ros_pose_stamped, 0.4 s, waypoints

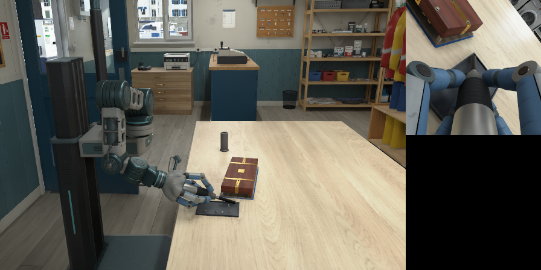R 429 -394 808, 89 13 -43, 14 -99 -1, 25, tips 0 -27 155, 28 0 156, 0 17 156, -16 0 156. Base. Camera 430 -1495 1374, -1 95 -30, 100 1 -1
pose: {position: {x: 0.4293, y: -0.3937, z: 0.8079}, orientation: {x: -0.844, y: -0.055, z: -0.532, w: 0.041}}
gripper: {position: 0.0246}
thumb: {thumb_x: 0.0000, thumb_y: -0.0270, thumb_z: 0.1554}
index: {index_x: 0.0280, index_y: 0.0000, index_z: 0.1559}
middle: {middle_x: 0.0000, middle_y: 0.0166, middle_z: 0.1563}
ring: {ring_x: -0.0155, ring_y: 0.0000, ring_z: 0.1563}
base: {forward: 0.0000, left: 0.0000, turn_left: 0.000}

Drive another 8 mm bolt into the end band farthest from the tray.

pose: {position: {x: 0.4356, y: -0.3914, z: 0.8059}, orientation: {x: -0.846, y: -0.056, z: -0.528, w: 0.039}}
gripper: {position: 0.0096}
thumb: {thumb_x: 0.0010, thumb_y: 0.0008, thumb_z: 0.1404}
index: {index_x: -0.0141, index_y: -0.0100, index_z: 0.1268}
middle: {middle_x: 0.0070, middle_y: -0.0124, middle_z: 0.1363}
ring: {ring_x: 0.0124, ring_y: -0.0110, ring_z: 0.1373}
